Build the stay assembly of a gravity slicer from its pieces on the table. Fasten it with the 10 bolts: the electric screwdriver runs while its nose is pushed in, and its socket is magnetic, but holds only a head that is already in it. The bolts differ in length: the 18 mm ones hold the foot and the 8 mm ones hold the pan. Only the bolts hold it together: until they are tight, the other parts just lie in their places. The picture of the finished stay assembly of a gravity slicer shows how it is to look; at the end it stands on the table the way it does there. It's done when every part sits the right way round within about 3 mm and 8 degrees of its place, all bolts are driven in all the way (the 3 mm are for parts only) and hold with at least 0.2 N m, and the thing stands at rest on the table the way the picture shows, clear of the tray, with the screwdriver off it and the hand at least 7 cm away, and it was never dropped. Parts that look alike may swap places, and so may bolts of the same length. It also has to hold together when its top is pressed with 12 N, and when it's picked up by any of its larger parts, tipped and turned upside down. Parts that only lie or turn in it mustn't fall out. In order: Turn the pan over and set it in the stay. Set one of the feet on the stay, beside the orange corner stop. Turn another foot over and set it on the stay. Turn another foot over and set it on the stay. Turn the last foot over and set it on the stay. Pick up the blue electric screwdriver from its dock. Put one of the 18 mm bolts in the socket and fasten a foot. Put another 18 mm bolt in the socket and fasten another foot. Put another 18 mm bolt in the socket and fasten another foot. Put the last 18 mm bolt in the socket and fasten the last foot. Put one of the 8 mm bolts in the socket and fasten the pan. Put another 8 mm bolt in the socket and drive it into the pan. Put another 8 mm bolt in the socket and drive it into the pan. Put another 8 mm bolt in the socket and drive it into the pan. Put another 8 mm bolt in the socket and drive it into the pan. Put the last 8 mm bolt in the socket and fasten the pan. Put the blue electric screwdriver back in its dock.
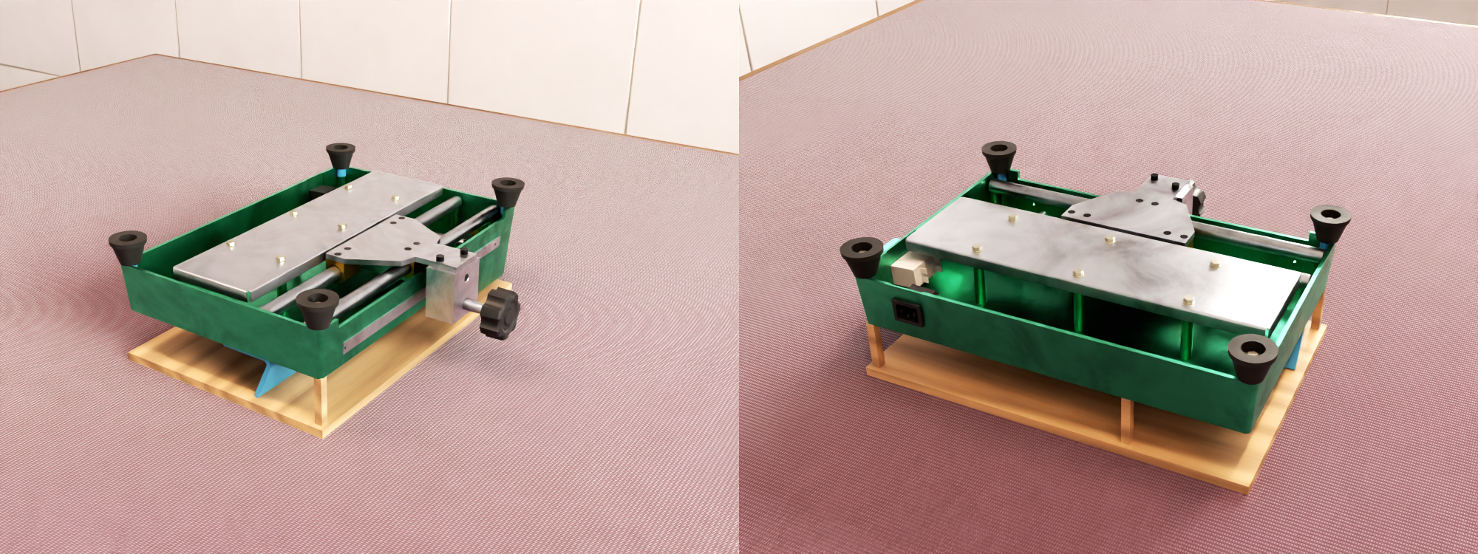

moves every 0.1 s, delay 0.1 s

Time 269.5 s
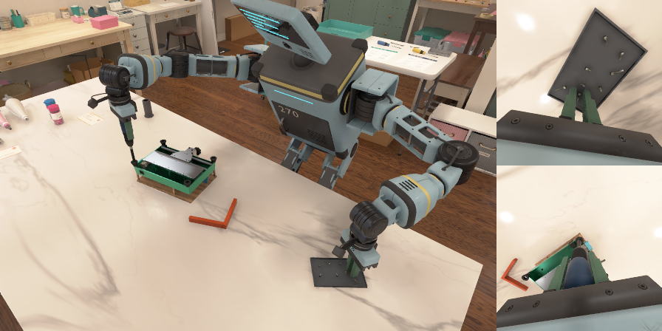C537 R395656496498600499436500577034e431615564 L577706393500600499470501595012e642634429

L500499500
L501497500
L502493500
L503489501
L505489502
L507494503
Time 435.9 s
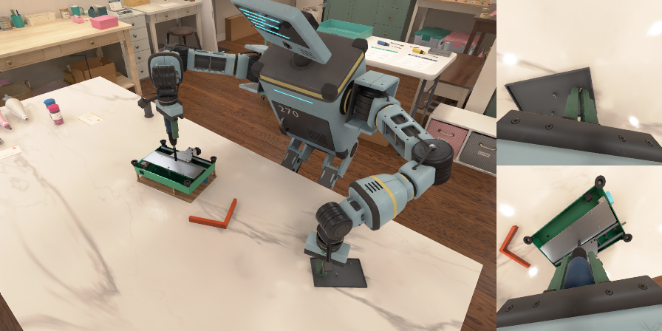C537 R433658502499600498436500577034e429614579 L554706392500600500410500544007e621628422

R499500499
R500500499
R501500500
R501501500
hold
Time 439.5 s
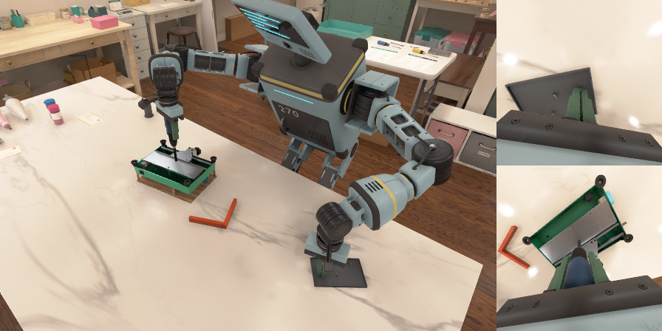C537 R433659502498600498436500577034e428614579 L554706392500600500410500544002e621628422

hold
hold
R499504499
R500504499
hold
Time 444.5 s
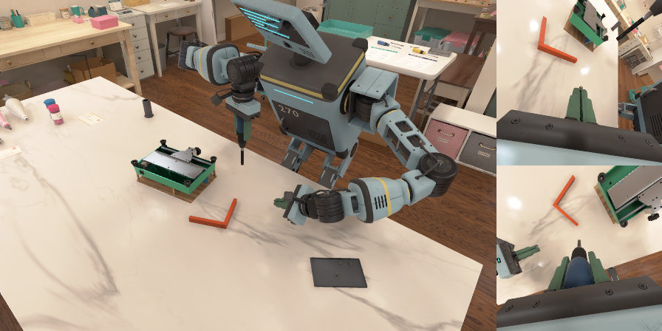C537 R498640471499600499436500577034e454597533 L523683443442550564548457576002e628642425

R509499496 L479494533498510529500
L476494532498507529500e487529505
L473494531498505526500
L474497528498503518500
L478499523499502510500
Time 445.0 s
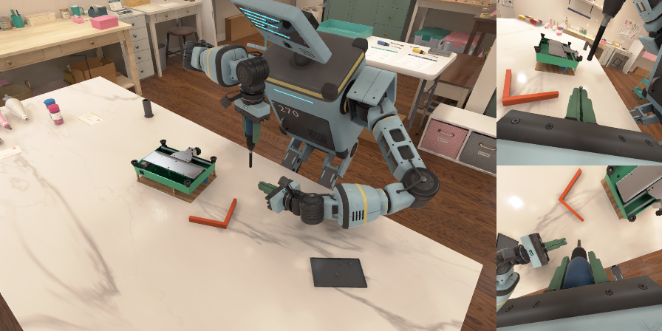C537 R503640468499600499436500577034e458596530 L510679460435519573574492567002e622657428

L485498516
L492498510500500501500
L497499504
hold
hold
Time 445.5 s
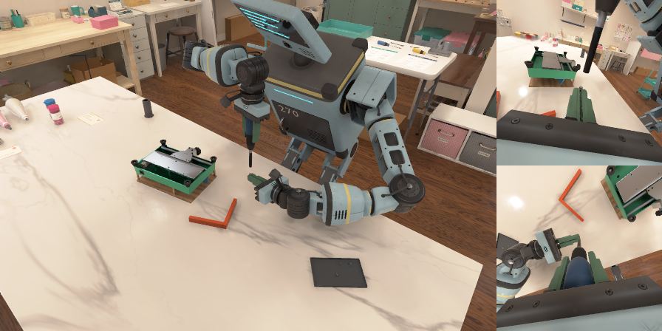C537 R503640468499600499436500577034e458596530 L503679468434514574575500566002e615662429

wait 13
R500500500
R501501500
R501504501
R500507501
R499509500
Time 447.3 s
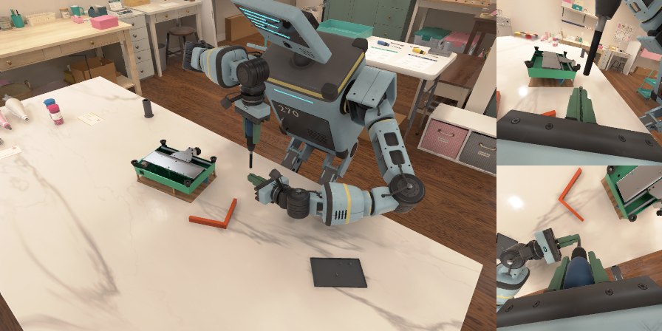C537 R503641468499600499436500577034e458596529 L503679468435514574575500566002e615662429

R499510500
R500509500
R500506500
R499504500
R499503500
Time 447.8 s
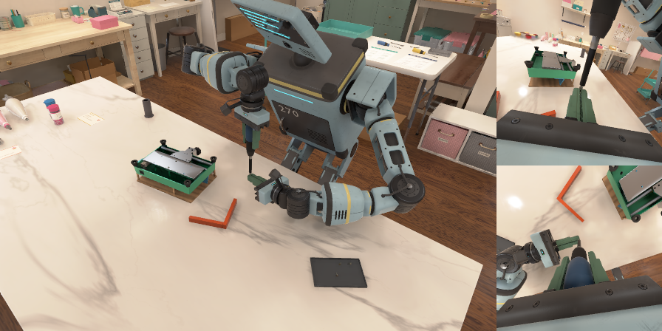C537 R503646468499600499436500577034e457599529 L503679468435514574575500566002e615662429

R500502500
R500502500
R500503500
R500503500
R500503500
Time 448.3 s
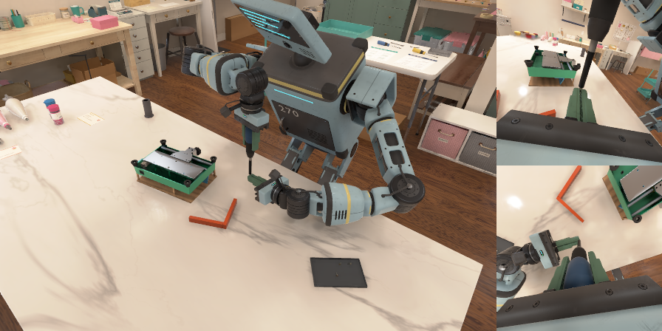C537 R503647468499600499436500577034e456600529 L503679468435514574575500566002e615662429

R500503500
R500503499
R500504499
hold
R501504500
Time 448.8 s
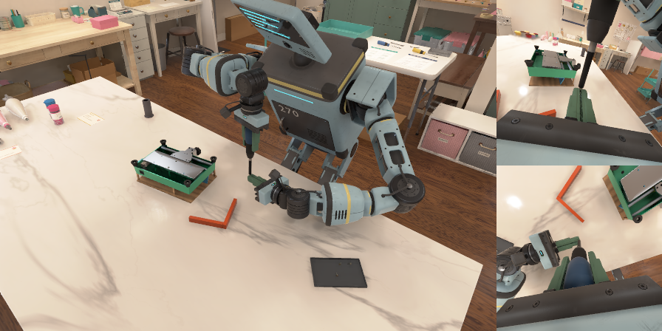C537 R503648468499600499436500577034e456600529 L503679468435514574575500566002e615662429

L500497501
R500504500
R500504500
hold
hold
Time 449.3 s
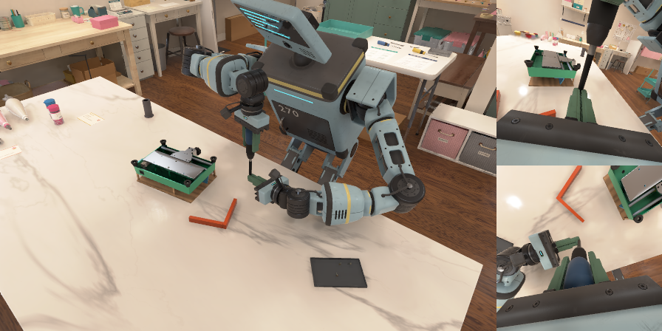C537 R503649468499600499436500577034e456601529 L503679468435514574575500566002e615662429

R500501500
R500499500
R500498500
R500499500
hold
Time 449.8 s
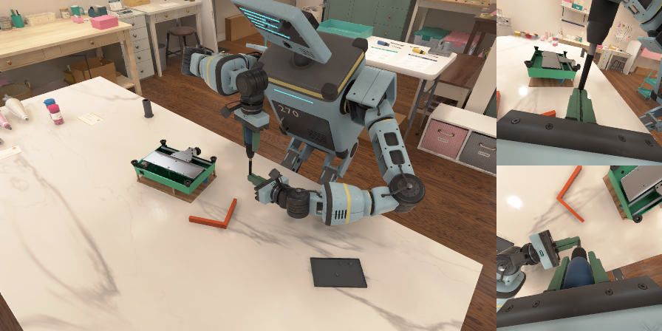C537 R503648468499600499436500577034e456600529 L503679468435514574575500566002e615662429

hold
hold
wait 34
L500500500500500500514
hold
hold
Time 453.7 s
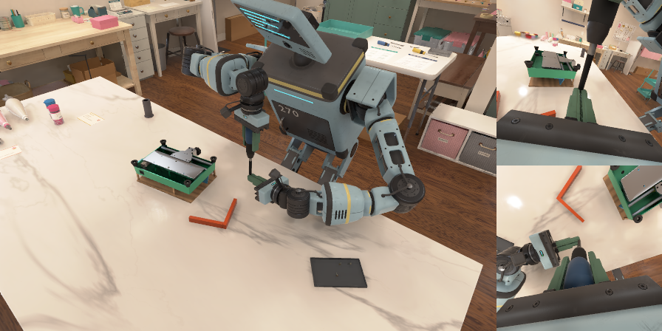C537 R503648468499600499436500577034e456600529 L503679468435514574575500566009e615662429

hold
R499497500 L501500499
R498493501 L504500496
R494489502 L509499491500500499500
R483486505 L518499481501499494503
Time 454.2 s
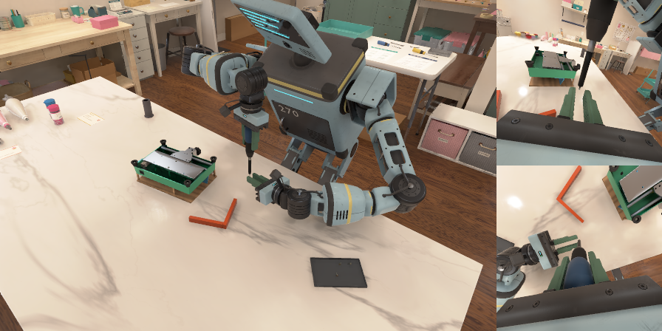C537 R502646468499600499436500577034e456600529 L504679467435514574575500566016e616662429

R471486507e486494518 L524499473503497488494e522478495
R460493510 L526500470505495480500
R453500512 L525501470505493473500
R450502513 L524502470505492471500
R451501513 L524502472506491471500
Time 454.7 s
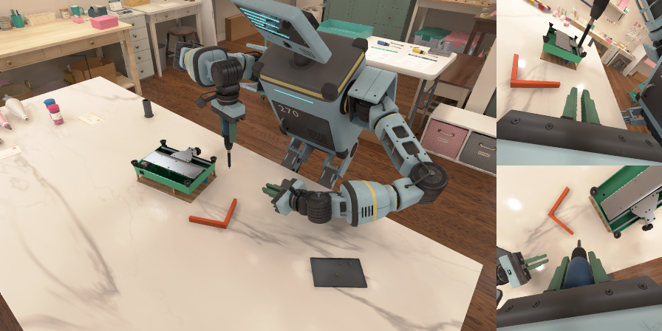C537 R482643473499600499436500577034e448600539 L517678452436532570564470571009e626650426

R451502513e482505527 L524502473505489471500
R450503513 L524502474504488472503
R450502512 L524503474504486473503
R453502510500501500500 L524503473504485473496e508479501
R459508508 L525503473503484473500
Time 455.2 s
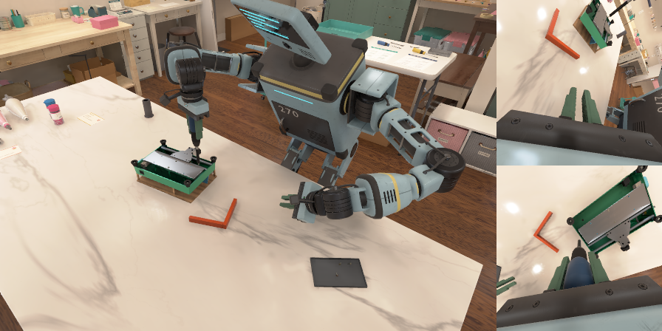C537 R455645480499600499436500577034e438604553 L530680437445558560521440577007e633638426

R468513505 L524503474502482475500
R480515504 L523505475502481476500
R491511502 L522503473501480476500
R497506501 L521502473500479477500
L520502474499478478500
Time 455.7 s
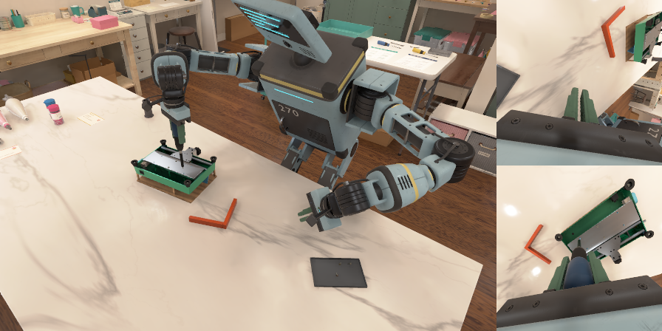C537 R443651483499600499437500577034e434608559 L543681422458579545465440572007e636629426

L521503473498477479500
L521504473497476480500
L521505474496475482500
L521505475495475483500e501491500
L521507474494475483500
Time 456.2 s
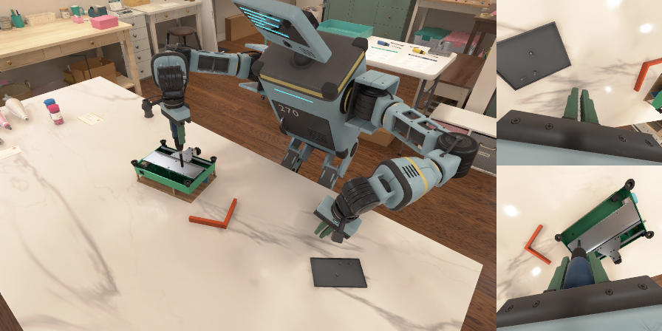C537 R442651483499600499437500577034e434608559 L554683408475593525419465547007e637625427

L520510474494474484500
L518517477493474485500
L516526480492475487500
L512532484492478490500
L508533488494483492500
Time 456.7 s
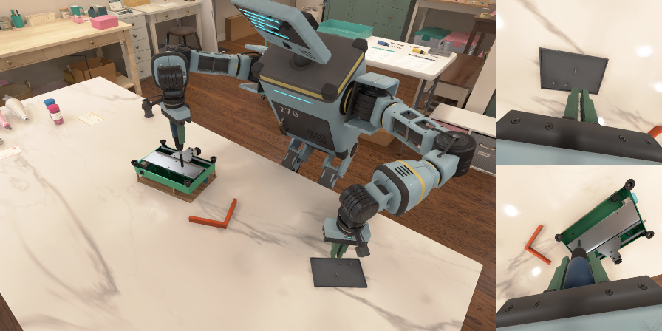C537 R443651483499600499437500577034e434609559 L563693395494600505400494504007e635624426

L504524494497491495500
L500515499
L500507500
hold
hold
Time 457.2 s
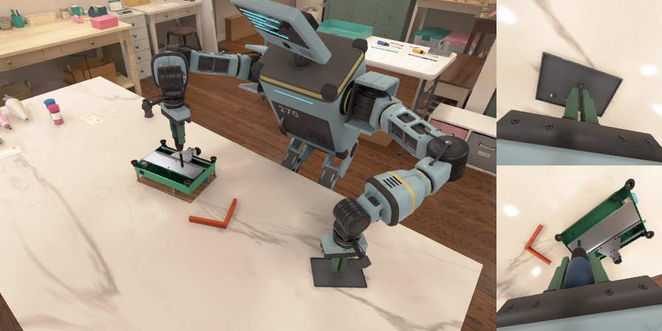C537 R443651483499600499437500577034e434609559 L565703393500600500400500492007e632627425

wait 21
R500500500
R500502501 L500501500
R501505501 L500502500499501500500
R501508501 L499504500499503501500
R501510501 L499505500
